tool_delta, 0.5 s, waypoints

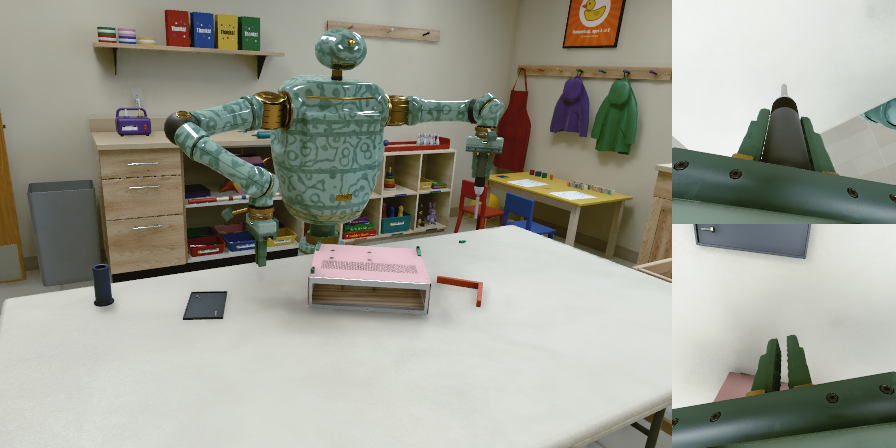R -180 497 1245, 0 100 0, -46 0 89, 9. L 483 309 1598, 0 100 -1, -96 1 29, 33. Base. Camera 600, 1 30 95, 100 -4 0

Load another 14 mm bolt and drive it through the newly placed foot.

R611524543500500575501 L500500499500500500467 B500500500
